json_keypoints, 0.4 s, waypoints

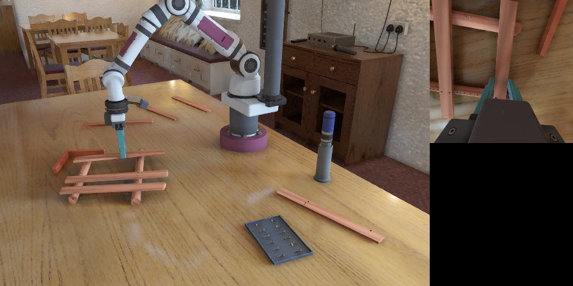R 424 -48 44, 0 0 -100, -29 -96 0, 29. Camera 664 1038 550, -43 -81 -41, -88 47 -1
{"arm": {"points": [424.6, -48.0, 163.8, 431.4, -24.8, 43.7, 417.4, -71.6, 43.8]}}

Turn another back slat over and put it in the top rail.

{"arm": {"points": [424.6, -47.9, 158.7, 427.4, -38.4, 38.7, 421.5, -58.0, 38.7]}}
